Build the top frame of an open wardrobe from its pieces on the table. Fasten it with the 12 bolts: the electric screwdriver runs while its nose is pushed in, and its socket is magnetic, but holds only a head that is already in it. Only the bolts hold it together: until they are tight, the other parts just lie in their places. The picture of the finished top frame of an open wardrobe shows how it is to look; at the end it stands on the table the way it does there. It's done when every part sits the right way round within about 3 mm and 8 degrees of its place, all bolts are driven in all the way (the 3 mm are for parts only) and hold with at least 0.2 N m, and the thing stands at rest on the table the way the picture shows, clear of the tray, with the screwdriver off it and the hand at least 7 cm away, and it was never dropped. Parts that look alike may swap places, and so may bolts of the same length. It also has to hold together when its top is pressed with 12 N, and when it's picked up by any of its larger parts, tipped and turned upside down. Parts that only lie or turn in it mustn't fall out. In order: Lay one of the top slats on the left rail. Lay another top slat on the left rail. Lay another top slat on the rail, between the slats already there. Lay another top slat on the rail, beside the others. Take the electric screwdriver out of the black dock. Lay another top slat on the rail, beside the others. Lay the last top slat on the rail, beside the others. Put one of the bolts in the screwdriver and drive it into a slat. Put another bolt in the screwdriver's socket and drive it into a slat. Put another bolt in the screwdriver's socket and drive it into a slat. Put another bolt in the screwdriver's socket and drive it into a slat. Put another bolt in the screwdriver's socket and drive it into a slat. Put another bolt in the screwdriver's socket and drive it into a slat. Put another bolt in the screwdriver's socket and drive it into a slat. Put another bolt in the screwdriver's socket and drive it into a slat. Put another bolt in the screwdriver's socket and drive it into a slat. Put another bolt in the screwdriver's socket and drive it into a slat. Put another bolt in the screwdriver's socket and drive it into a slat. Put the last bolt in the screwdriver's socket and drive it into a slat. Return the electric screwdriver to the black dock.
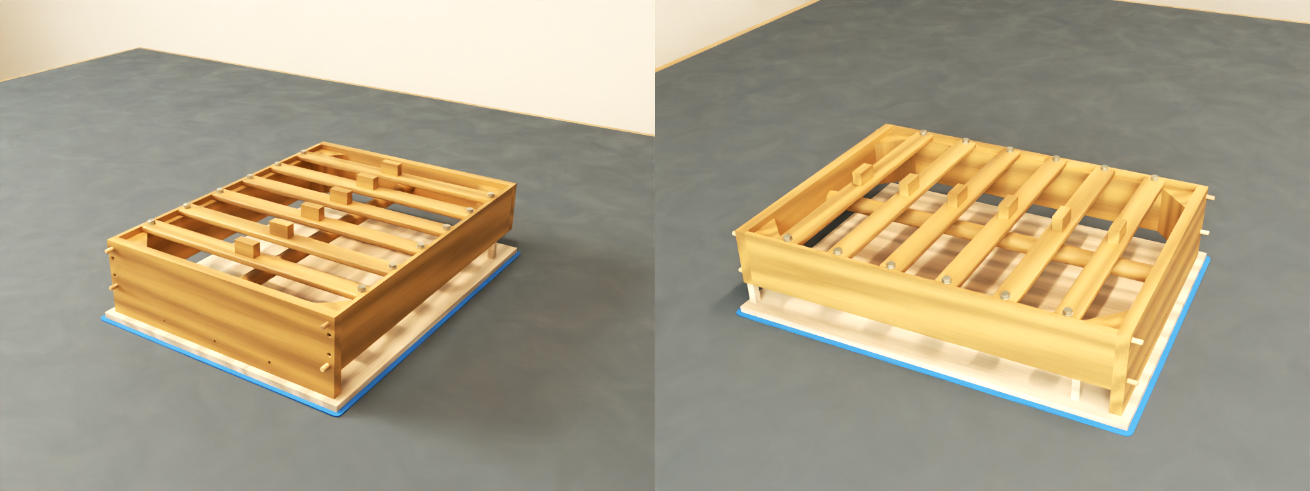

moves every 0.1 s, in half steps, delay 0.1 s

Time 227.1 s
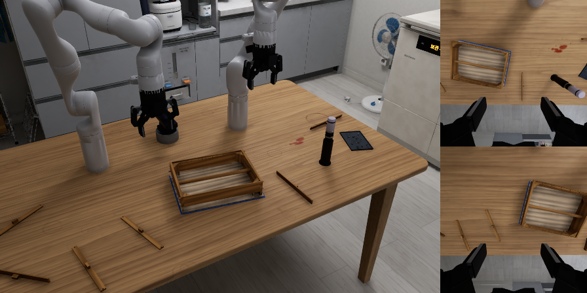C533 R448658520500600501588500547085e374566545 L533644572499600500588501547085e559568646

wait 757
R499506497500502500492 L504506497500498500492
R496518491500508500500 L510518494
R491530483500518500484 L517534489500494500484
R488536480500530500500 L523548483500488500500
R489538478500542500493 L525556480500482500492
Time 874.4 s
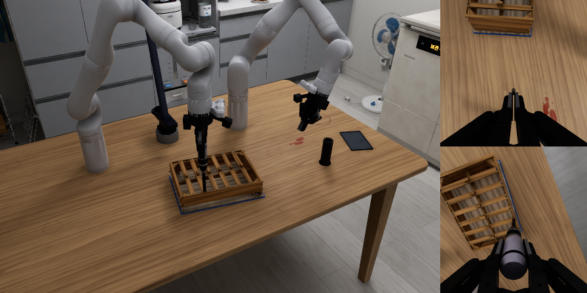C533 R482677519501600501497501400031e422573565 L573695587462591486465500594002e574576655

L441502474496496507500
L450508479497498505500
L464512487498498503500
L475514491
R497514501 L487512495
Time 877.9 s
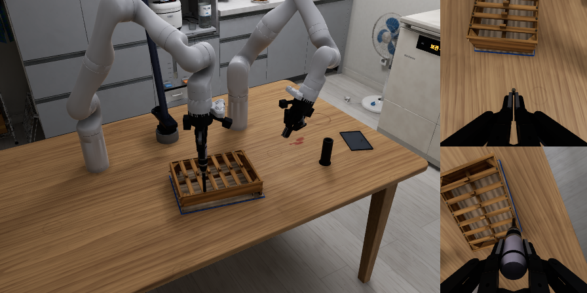C533 R482677520501600500497500400031e422573565 L560699581458589484463500593002e574576651

hold
hold
hold
hold
hold
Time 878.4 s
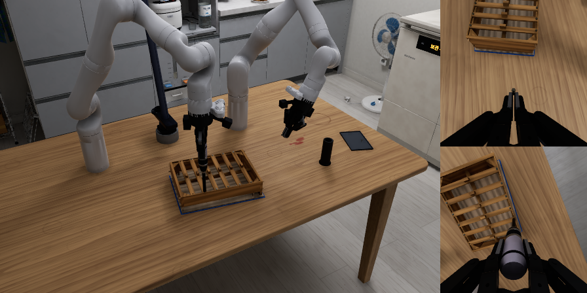C533 R482677520501600500497500400031e422573565 L560699581458589484463500593002e574576651

hold
hold
hold
hold
hold
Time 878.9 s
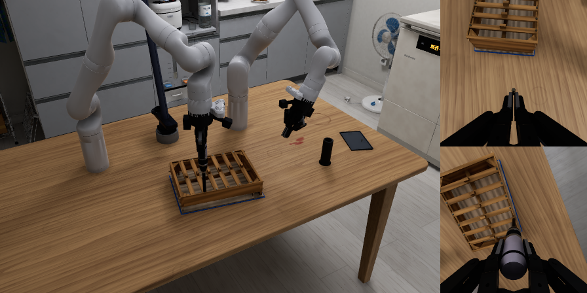C533 R482677520501600500497500400031e422573565 L560699581458589484463500593002e574576651

hold
hold
hold
hold
R497510501
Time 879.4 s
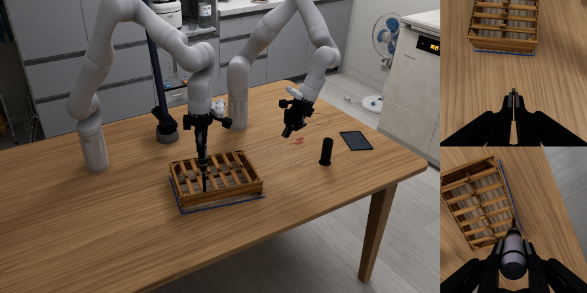C533 R482677520501600500497500400031e422573565 L560699581458589484463500593002e574576651

R497496501
R499478502
R509460512
R527438526503500499500
R546440544503500495500
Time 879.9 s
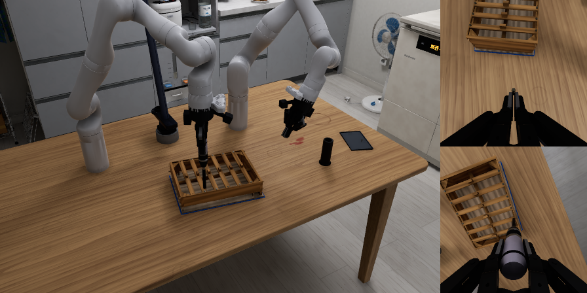C533 R485670522501600501497501400031e422573566 L560699581458589484463500593002e574576651

R556452556503500490500
R558462560506500485500
R553470557507500479500
R547478556510500474500
R544480557512500470500
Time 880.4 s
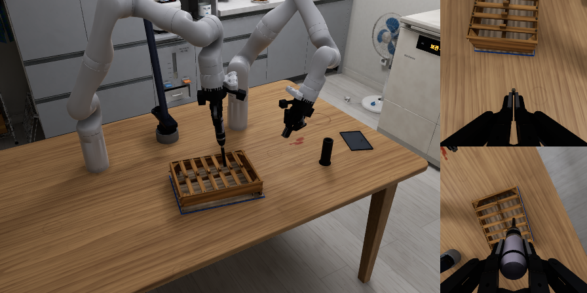C533 R499661537515599507498508400031e418570569 L560699581458589484463500593002e574576651

R542484553513500468500
R540486552512500466500
R540488552511500467500
R542490556512500470500
R548490558510500474500e483492511
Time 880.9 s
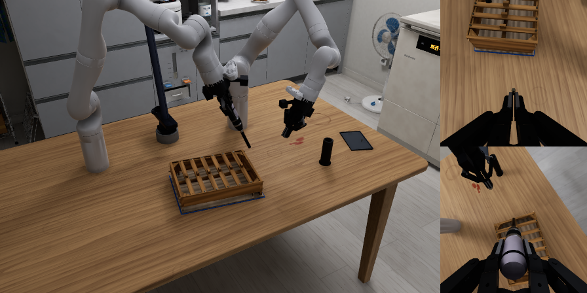C533 R510658552542589518501519402031e408566571 L560699581458589484463500593002e574576651

R554488560508500477500
R560488561508500482500
R560492556505500487500
R551498544502500492500
R537500532
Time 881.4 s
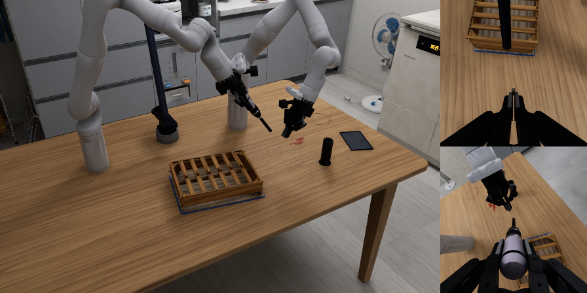C533 R524656567553582522504524403031e411567573 L560699581458589484463500593002e574576651

R523506517
R512508507501500498500
R505504503
hold
hold
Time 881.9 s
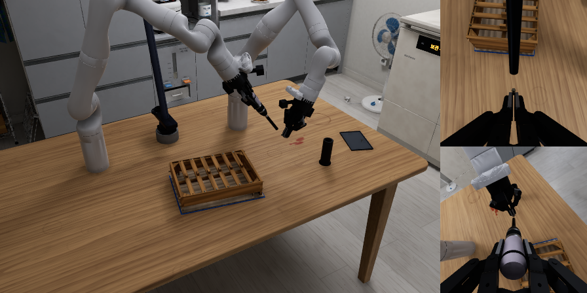C533 R528658569554581522504524403031e414568573 L560699581458589484463500593002e574576651

hold
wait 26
R501500498
R506506501
R511516504
R516524509
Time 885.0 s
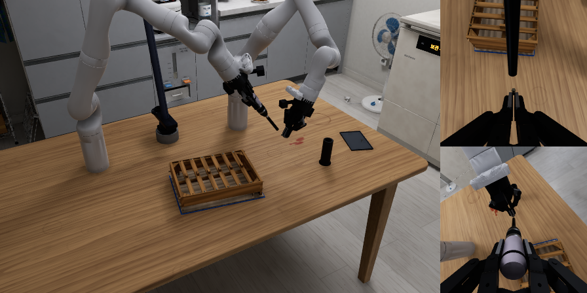C533 R529659569554581522504524403031e415568573 L560699581458589484463500593002e574576651

R518526508
R515520506
R510512503
R505506503
R503504502
